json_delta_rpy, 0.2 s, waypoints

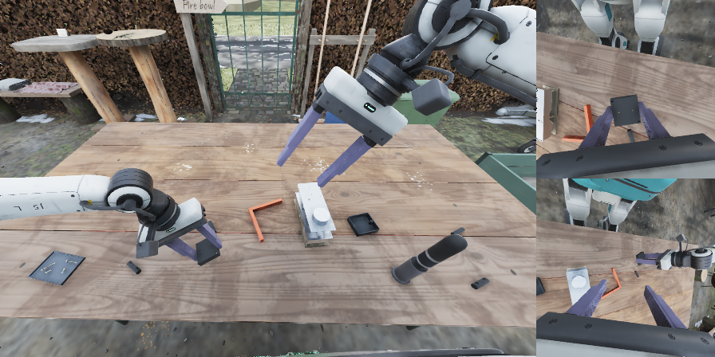R 411 -88 330, -1 48 -88, 18 86 47, 86. L 364 153 87, -1 -27 -96, -34 91 -25, 58. Base. Head -3 46. Camera 150 -4 578, 69 -4 -72, -5 -100 0

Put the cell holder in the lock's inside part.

{"right": {"position": {"x": 13.3, "y": -36.8, "z": -20.5}, "rotation": {"roll": 12.1, "pitch": 3.2, "yaw": -3.2}}, "left": {"position": {"x": 17.7, "y": -42.6, "z": 16.1}, "rotation": {"roll": -10.7, "pitch": 5.7, "yaw": 12.0}, "grip": 0.42}, "head": {"pan": 0.1, "tilt": 0.1}}
